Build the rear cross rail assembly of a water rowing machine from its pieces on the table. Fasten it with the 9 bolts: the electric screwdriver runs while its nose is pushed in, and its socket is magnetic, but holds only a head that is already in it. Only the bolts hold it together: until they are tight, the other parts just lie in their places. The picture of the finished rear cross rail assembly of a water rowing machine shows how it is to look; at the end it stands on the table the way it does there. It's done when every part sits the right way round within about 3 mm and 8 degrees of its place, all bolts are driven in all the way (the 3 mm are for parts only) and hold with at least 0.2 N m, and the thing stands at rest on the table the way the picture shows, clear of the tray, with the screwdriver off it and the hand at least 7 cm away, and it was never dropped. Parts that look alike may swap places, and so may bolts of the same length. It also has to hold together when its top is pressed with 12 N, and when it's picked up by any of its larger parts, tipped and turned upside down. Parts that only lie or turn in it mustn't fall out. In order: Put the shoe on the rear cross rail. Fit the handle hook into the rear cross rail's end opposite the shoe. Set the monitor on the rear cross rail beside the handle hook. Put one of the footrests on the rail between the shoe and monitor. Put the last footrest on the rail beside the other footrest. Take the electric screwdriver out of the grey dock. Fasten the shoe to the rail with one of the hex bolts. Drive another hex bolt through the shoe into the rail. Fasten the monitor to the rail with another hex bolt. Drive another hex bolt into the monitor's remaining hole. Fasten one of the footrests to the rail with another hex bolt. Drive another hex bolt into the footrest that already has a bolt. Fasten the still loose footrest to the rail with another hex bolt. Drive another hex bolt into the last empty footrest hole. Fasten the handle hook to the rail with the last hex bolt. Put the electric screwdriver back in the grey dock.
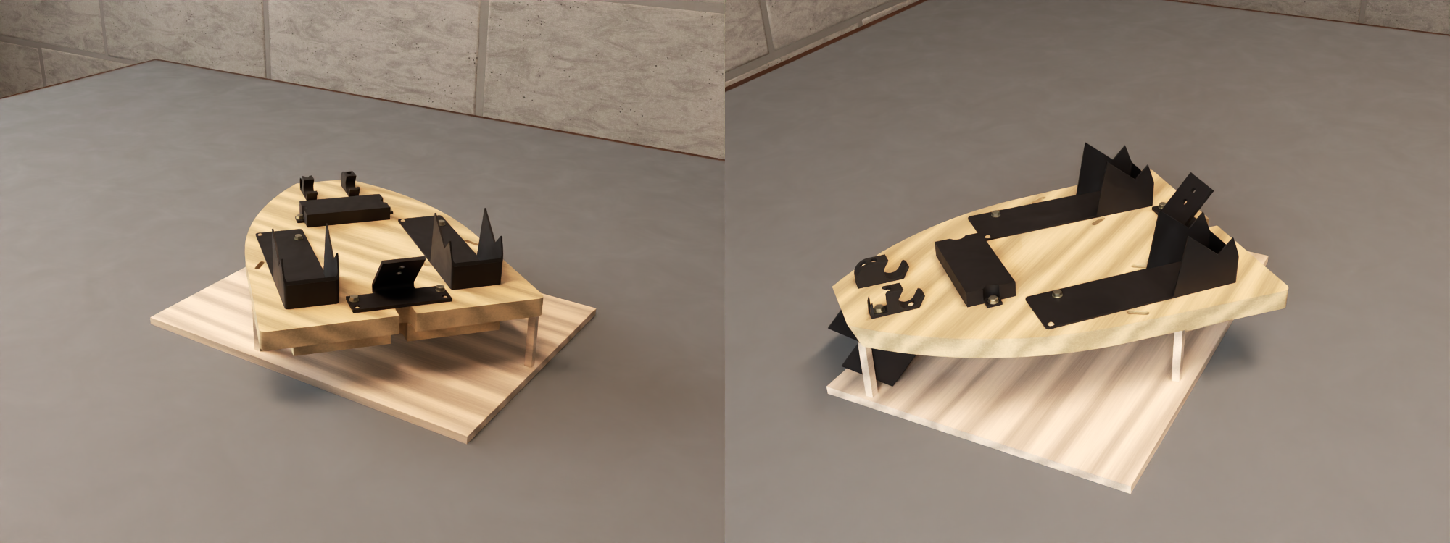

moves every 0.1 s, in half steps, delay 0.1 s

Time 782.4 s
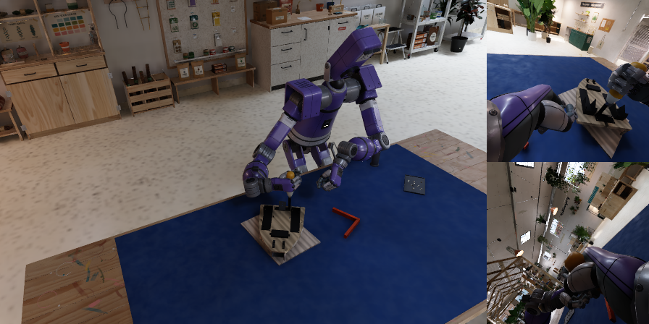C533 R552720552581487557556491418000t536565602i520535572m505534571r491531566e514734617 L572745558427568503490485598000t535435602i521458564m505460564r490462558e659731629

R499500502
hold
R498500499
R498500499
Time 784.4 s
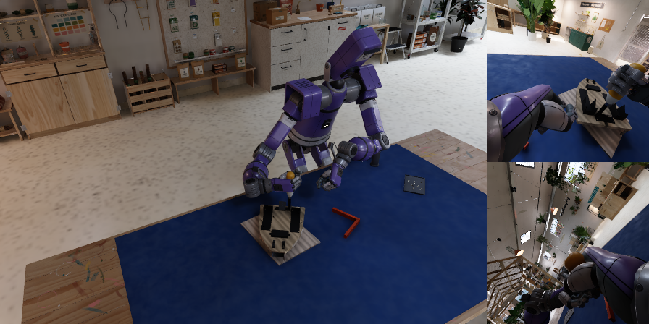C533 R552720552581487557556491418000t536565602i520535572m505534571r491531566e514734617 L572745558427568503490485598000t535435602i521458564m505460564r490462558e659731629

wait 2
Re542528487
hold
R503504499
Ri502508484
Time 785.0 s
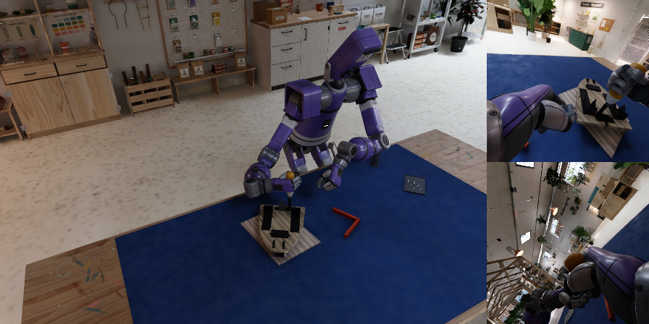C533 R552720552581487557556491418000t536565602i520535572m505534571r491531566e520738615 L572745558427568503490485598000t535435602i521458564m505460564r490462558e659731629

R500504500
R500506500
hold
hold
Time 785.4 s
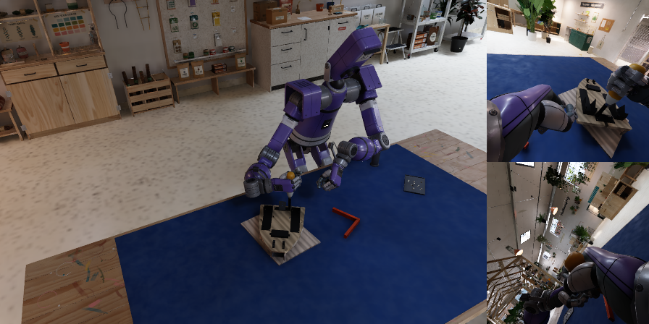C533 R552721553581488557556491418000t536565602i520535572m505534571r491531566e520737615 L572745558427568503490485598000t535435602i521458564m505460564r490462558e659731629

hold
hold
R501506498
hold
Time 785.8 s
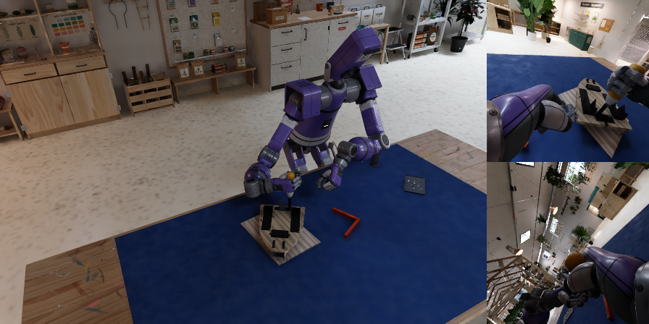C533 R552721553581488557556491418000t536565602i520535572m505534571r491531566e520738615 L572745558427568503490485598000t535435602i521458564m505460564r490462558e659731629

hold
hold
R498506499
hold
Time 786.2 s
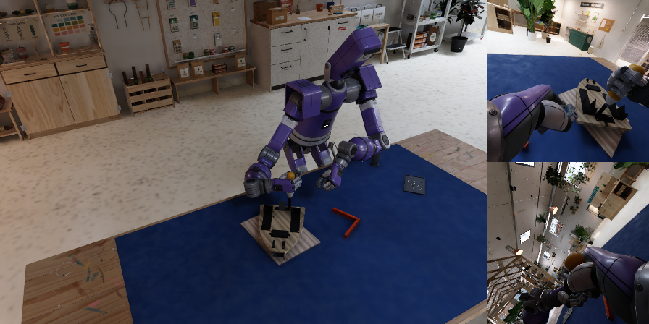C533 R552721553581488557556491418000t536565602i520535572m505534571r491531566e520738615 L572745558427568503490485598000t535435602i521458564m505460564r490462558e659731629

hold
hold
hold
R499506497
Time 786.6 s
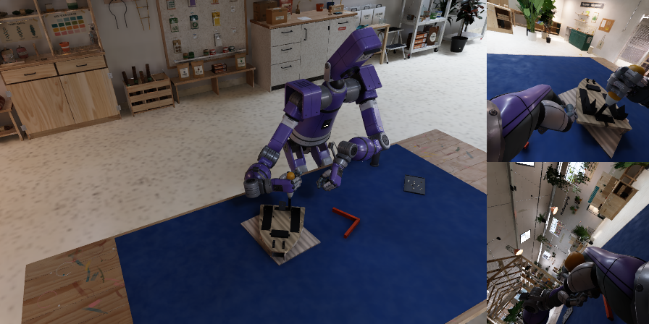C533 R552721553581488557556490418000t536565602i520535572m505534571r491531566e520738615 L572745558427568503490485598000t535435602i521458564m505460564r490462558e659731629

hold
hold
hold
hold
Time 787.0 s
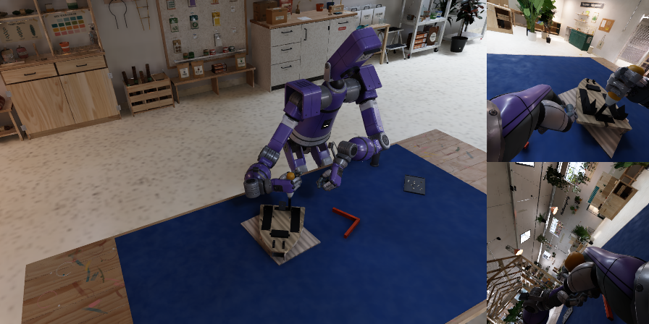C533 R552721553581488557556491418000t536565602i520535572m505534571r491531566e520738615 L572745558427568503490485598000t535435602i521458564m505460564r490462558e659731629

hold
hold
hold
hold
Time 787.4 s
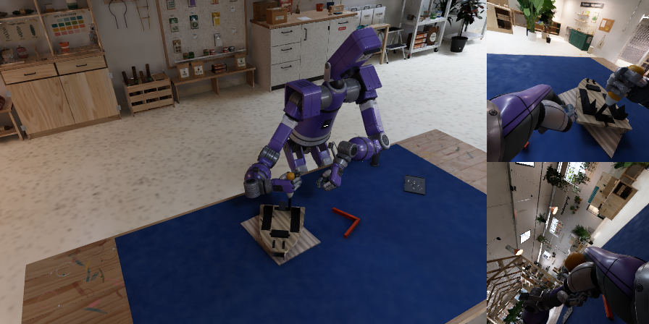C533 R552722553581488557556491418000t536565602i520535572m505534571r491531566e520738615 L572745558427568503490485598000t535435602i521458564m505460564r490462558e659731629

hold
R501506498
hold
Rt498509494
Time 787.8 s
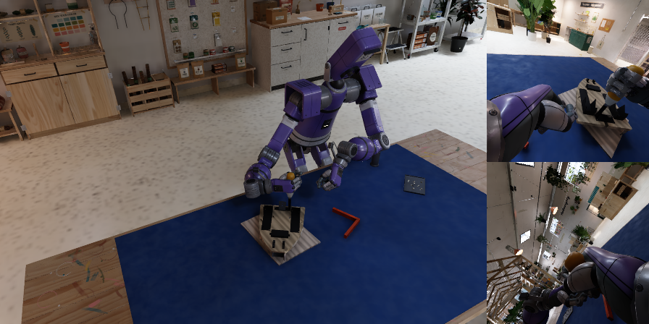C533 R552722553581488557556491418000t536565602i520535572m505534571r491531566e520738615 L572745558427568503490485598000t535435602i521458564m505460564r490462558e659731629

R498506499
hold
hold
hold
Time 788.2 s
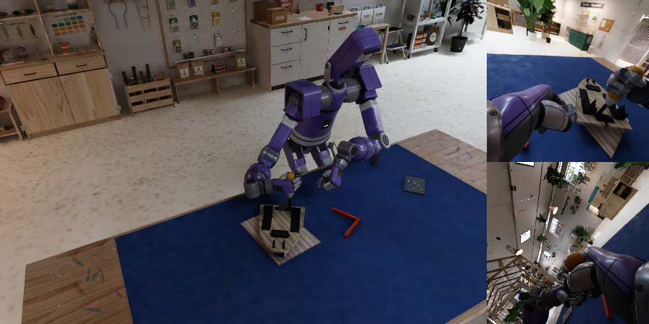C533 R552722553581488557556491418000t536565602i520535572m505534571r491531566e520738615 L572745558427568503490485598000t535435602i521458564m505460564r490462558e659731629

hold
R499506497
hold
hold
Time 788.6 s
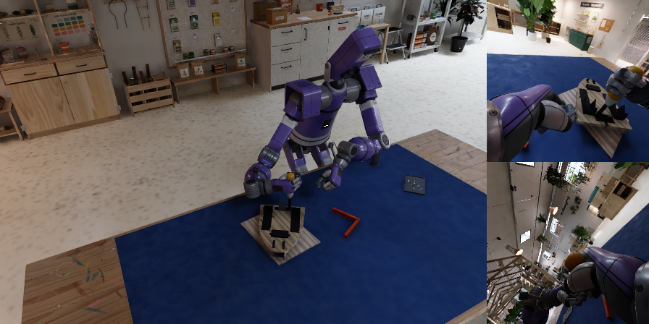C533 R552722553581488557556491418000t536565602i520535572m505534571r491531566e520738615 L572745558427568503490485598000t535435602i521458564m505460564r490462558e659731629

Rr499510486
hold
hold
hold
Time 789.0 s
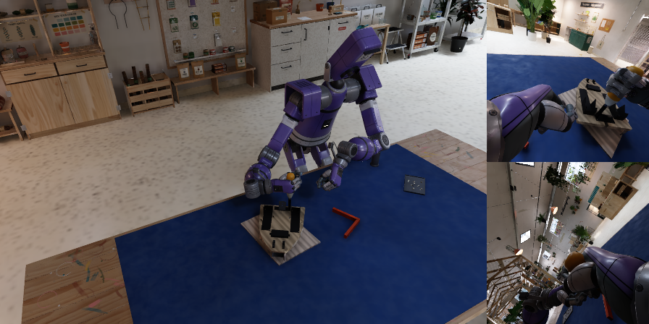C533 R552722553581488557557491418000t536565602i520535572m506534570r491530566e520738615 L572745558427568503490485598000t535435602i521458564m505460564r490462558e659731629

R501506498
hold
hold
hold
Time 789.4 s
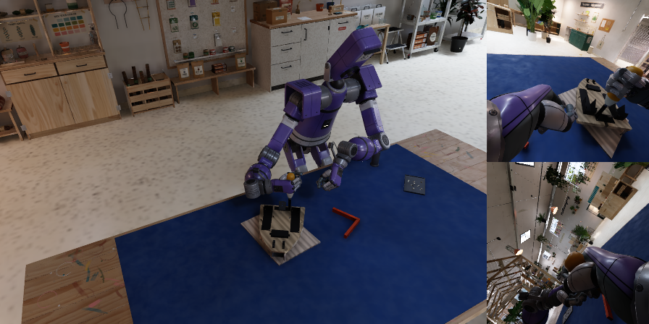C533 R552722553581488557556491418000t536565602i520535572m506534571r491530566e520738615 L572745558427568503490485598000t535435602i521458564m505460564r490462558e659731629

hold
hold
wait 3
R498504499e514506496
R498498499r500510487
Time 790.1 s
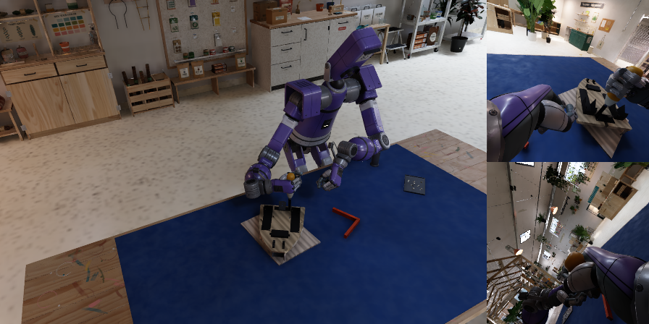C533 R552722553581488557556491418000t536565602i520535572m506534571r491530566e520738615 L572745558427568503490485598000t535435602i521458564m505460564r490462558e659731629

R498494499
R498496499i501508485
R498500499
R500508500r499510487
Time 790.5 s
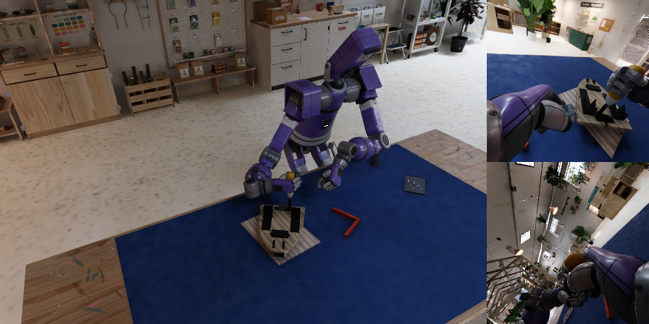C533 R552721553581488557556491418000t536565602i519535572m505534571r491531566e521738615 L572745558427568503490485598000t535435602i521458564m505460564r490462558e659731629

R502512501
R501512498
hold
hold
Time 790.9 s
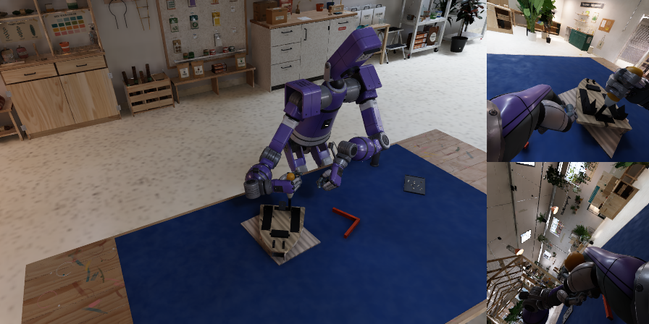C533 R552722553581488558557490418000t536565602i519535572m506534570r491530566e522738614 L572745558427568503490485598000t535435602i521458564m505460564r490462558e659731629

hold
hold
hold
Ri502508485
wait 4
R499504502498500499500m500509487
R500504506494500500500
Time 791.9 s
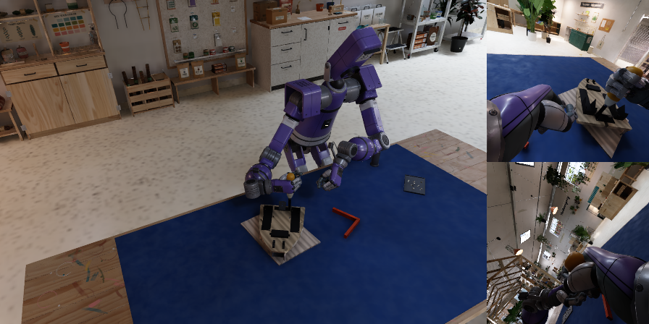C533 R552722553581488557556490418000t536565602i520535572m506534571r491531566e522738615 L572745558427568503490485598000t535435602i521458564m505460564r490462558e659731629

R500504513491500501500
R501504515489500501500
R501502515487500500500
R501502515489500501500t497509495e491500514
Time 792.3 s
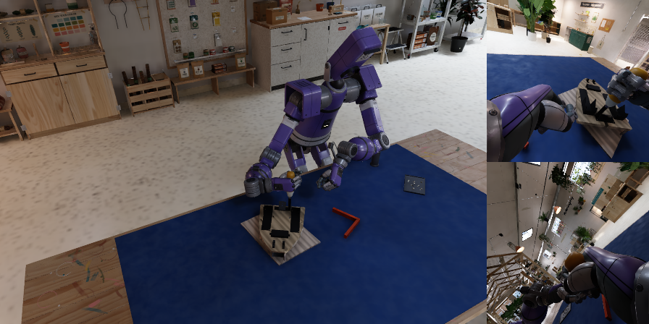C533 R552722556581493558556485419000t536565602i520535572m505534571r491531566e522739616 L572745558427568503490485598000t535435602i521458564m505460564r490462558e659731629

R500502513491500501500
R499500508494500500500e486494512
R499496502498500499500
R499492496502500501500
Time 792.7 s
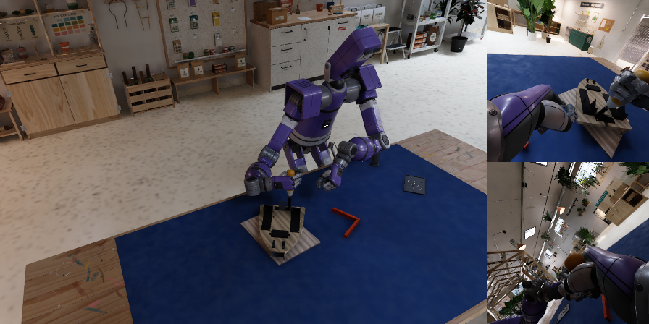C533 R552723558581496558556481420000t536565603i520535572m505534571r491531566e520739619 L572745558427568503490485598000t535435602i521458564m505460564r490462558e659731629

R499490489506500500500
R499488489508500501500
R499490485510500501500
R497490482511500499500t498509494
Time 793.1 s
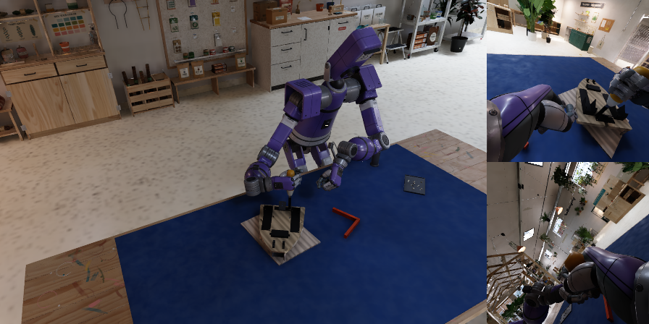C533 R552721556581492558556485419000t536565603i520535572m505534571r491531566e519738618 L572745558427568503490485598000t535435602i521458564m505460564r490462558e659731629

R497492484511500499500i502508484
R499496489508500501500
hold
R501498498t498509493
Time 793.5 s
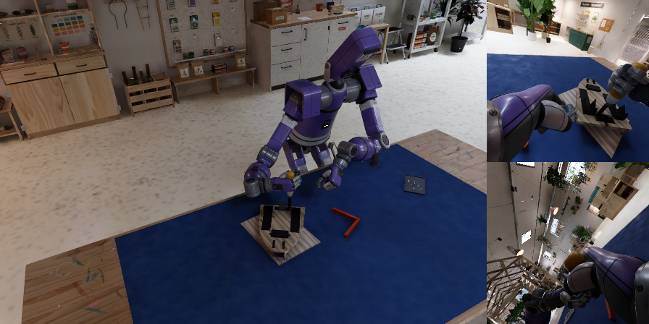C533 R552720553581487557556491418000t536565603i520535572m505534571r491531566e519737616 L572745558427568503490485598000t535435602i521458564m505460564r490462558e659731629

hold
hold
hold
hold
Rt498509495
hold
hold
Rt497509495
hold
hold
hold
hold
hold
hold
hold
Rt498509493
hold
hold
hold
hold
hold
hold
hold
Rt497508495
hold
Rm501509486
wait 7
Rt498508495
hold
Rm500509487
hold
Ri503508484
hold
hold
hold
Ri502508484
hold
R500492500 L506498500
R502476501 L519492500500502500500e528484490
R502458501 L540490500501504498500e550474489
R503440503 L563494502501506498500
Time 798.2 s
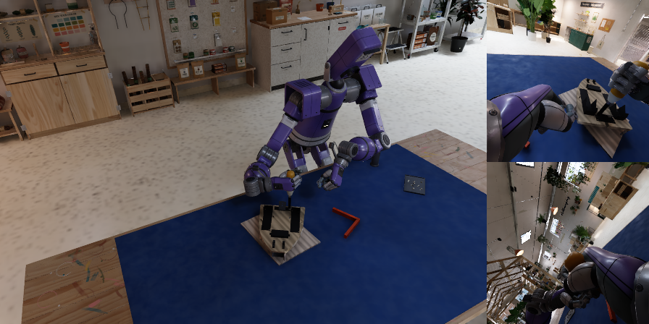C533 R552718553581487557556491418000t536565601i520535572m506534571r491531566e518736615 L573744558427568503491485598000t535435602i521458564m505460564r490462558e662730628

R516438508500496500500 L580498501501508498500
R545456517500488500500 L590500500501510498500
R572482526500480500500 L593500499503512497500
R589502529500476500500m500509486 L597502500503512497500
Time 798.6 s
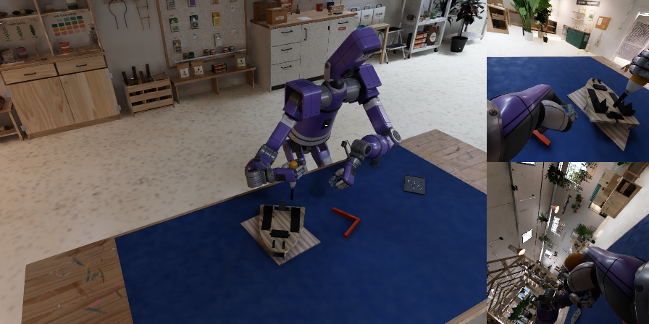C533 R556707554579487560559491420000t536565601i520535572m506534571r491531566e518735615 L589744558429570507495485599000t535435602i521458564m505460564r490462558e675727630

R595514531500474500500 L599504501501512496500
R599520532500474500500 L602502502501510498500
R597522532499474502500 L602502502503510499500
R595520531497474501500 L600502503503510497500
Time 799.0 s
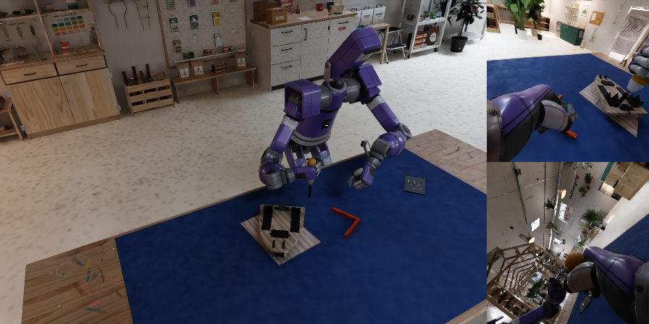C533 R575709561566486574573491432000t536565601i520535572m505534571r491531566e525740614 L609744559431571513503484599000t535435602i521458564m505460564r490462558e688723636

R593520531497472501500 L598502503501512496500
R592518532499472502500 L598504503501512496500
R592516532499474502500 L600506503501510496500
R592516532500474500500 L601504501501510496500
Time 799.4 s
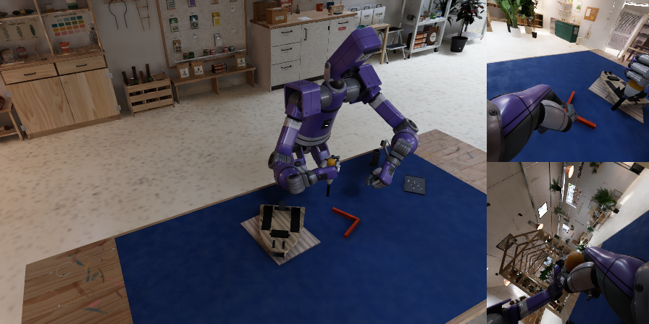C533 R593713569550487585585491448000t536565601i520535572m505534571r491531566e534743610 L630745560434572519510483598000t535435602i521458564m505460564r490462558e697720641

R593518531498474499500 L601506501503510497500
R594518529497474501500 L601514501503510497500
R596520527499474502500 L597522500501510496500
R594520527499474502500 L584522500501510498500
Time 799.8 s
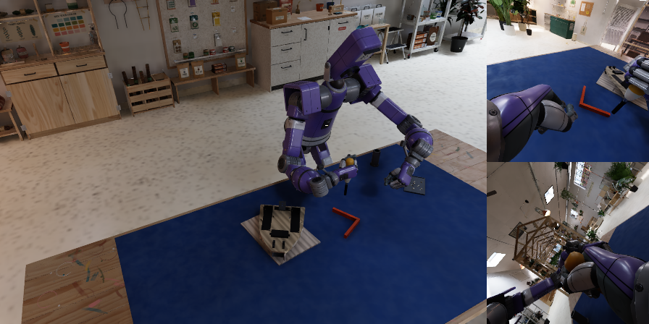C533 R612717576533486593594490466000t536565601i520535572m505534571r491531566e547744605 L651747560437574525516481597000t535435602i521458564m505460564r490462558e702716644

R587518524497476501500 L565516502501508498500
R577516523497478501500 L546512502501506498500
R560512517498482499500 L525508500
R544508512498488499500 L511504499
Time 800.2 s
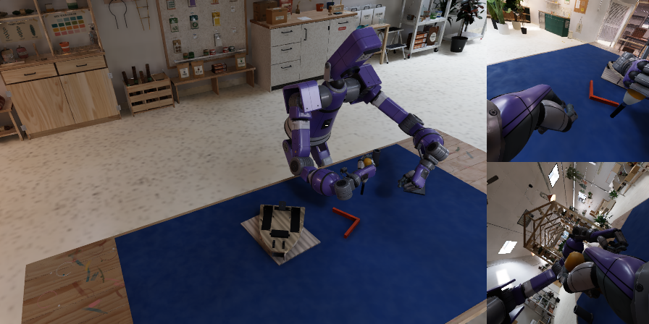C533 R630721581515486598598491484000t536565601i520535572m505534571r491531566e561743600 L666750561439574529522481596000t535435602i521458564m505460564r490462558e704715644

R525502506497494501500i501508484e515492486
R512500502
hold
Ri502508484
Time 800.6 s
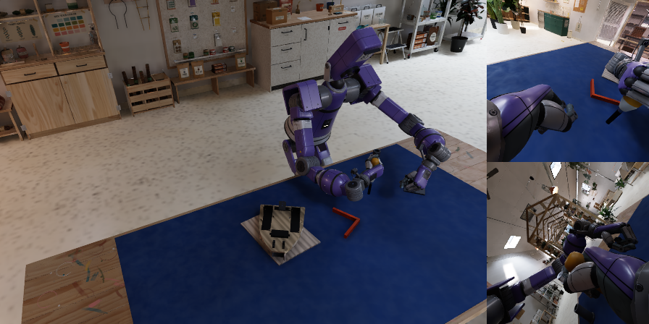C533 R636722583509486599599491490000t536565601i519535572m505534571r491531566e566741598 L667751561440574529522480596000t535435602i521458564m505460564r490462558e704715644

hold
Rr499510486
R497498501498500499500 B500501500
B500504500
Rm500509487 B500509500
Rr499510487 B500513500
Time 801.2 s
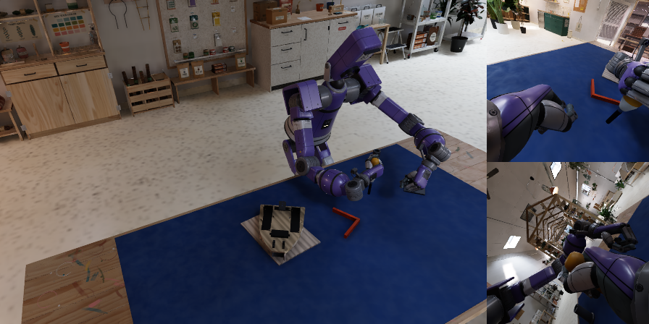C533 R636722583509486599599491490000t536565602i519535572m505534571r491530566e567741598 L667751561440574529522480596000t535435602i521458564m505460564r490462558e704715644

R504500501 B500517500
B500522500
B500525500
B499529500
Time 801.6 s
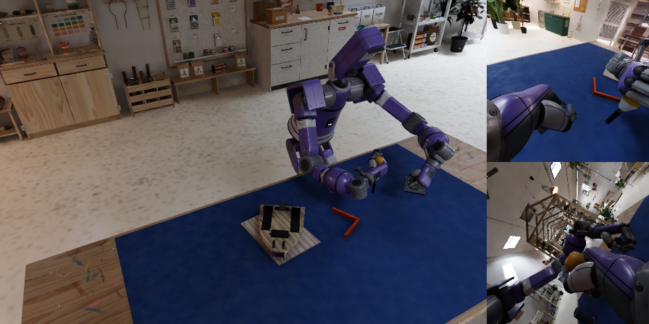C533 R642722586509486599599491490000t536565602i519535572m505534571r491530566e573741601 L674751564440574529522480596000t535435602i521458564m505460564r490462558e710715647

B499531500
B500534500
B500536500
B500537499
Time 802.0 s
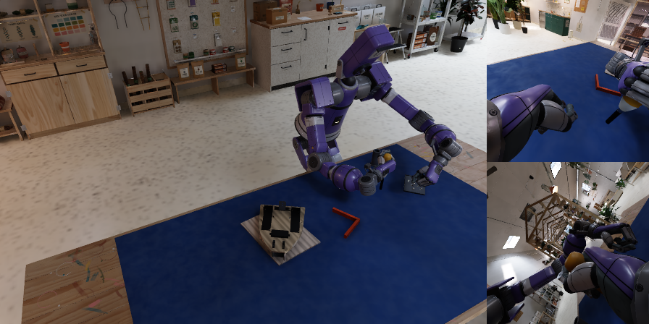C533 R654722592509486599599491490000t536565602i519535572m505534571r491530566e584741607 L685751570440574529522480596000t535435602i521458564m505460564r490462558e722715653

B500539499
L499498502 B500540500
B499540500
B499540500
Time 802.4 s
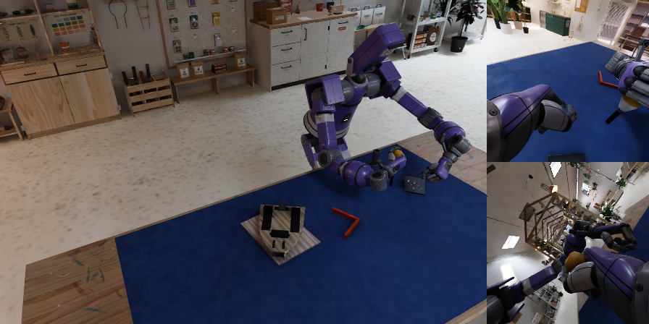C533 R668722599509486599599491489000t536565602i519535572m505534571r491530566e599741614 L699751577440574529522480596000t535435602i521458564m505460564r490462558e736715660

B499539500
B500537500
Ri503508484 B500535500
B500533500
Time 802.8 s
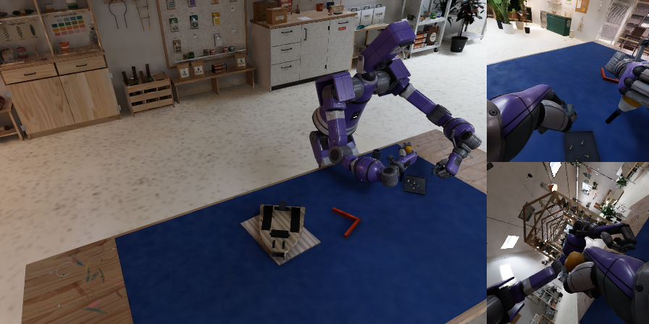C533 R683722606509486599599491489000t536565602i519535572m505534571r491530566e613741622 L714751585440574529522480596000t535435602i521458564m505460564r490462558e751715667

B500531500
B500527500
Ri502508484 B500523500
B499520500
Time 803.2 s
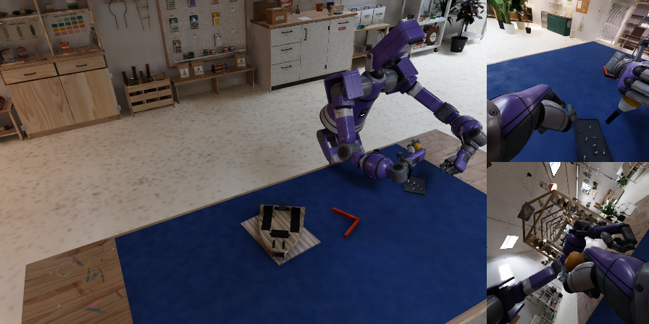C533 R695722612509486599599491489000t536565601i520535572m505534571r491530566e625741627 L726751590440574529522481596000t535435602i521458564m505460564r490462558e762715673

B499516500
B500512500
B500507500
hold
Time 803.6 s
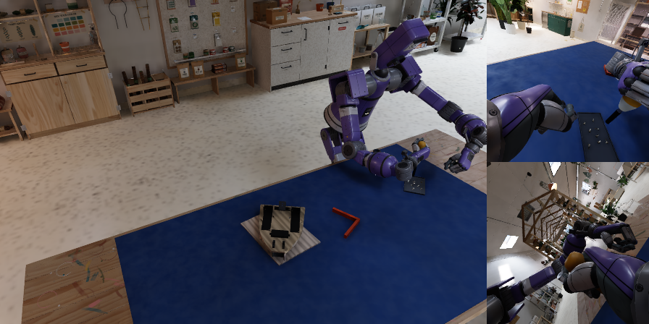C533 R701722615509486599599491489000t536565601i520535572m505534571r491530566e631741630 L732751593440574529522481596000t535435602i521458564m505460564r490462558e768715676

hold
Rr500510487
hold
hold
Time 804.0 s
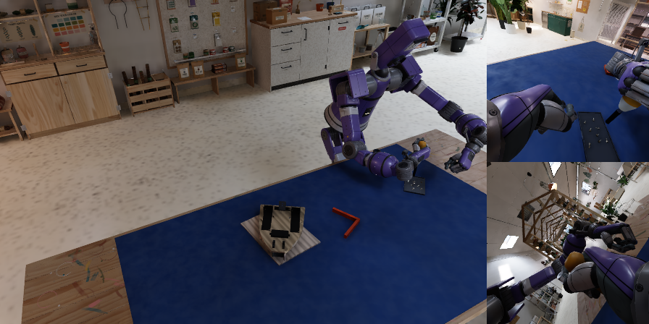C533 R701722615509486599599491489000t536565601i520535572m505534571r491531566e631741631 L732751594440574529522480596000t535435602i521458564m505460564r490462558e769715676

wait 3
Rm501509487
hold
hold
L500506500
L500520500
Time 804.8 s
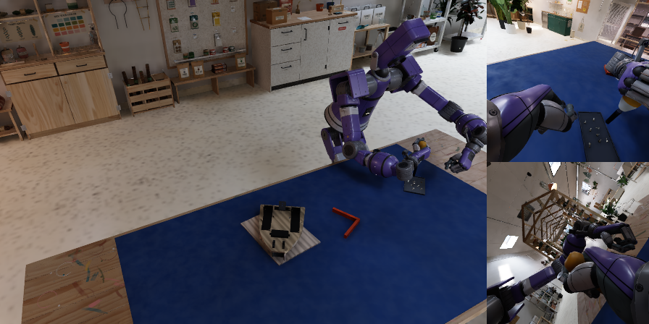C533 R701722615509486599599491489000t536565601i520535572m506534571r491531566e631741631 L732751594440574529522480596000t535435602i521458564m505460564r490462558e769715676

L500538500
Rm500509487 L500556500
Rr499510488 L499564502
L499564502
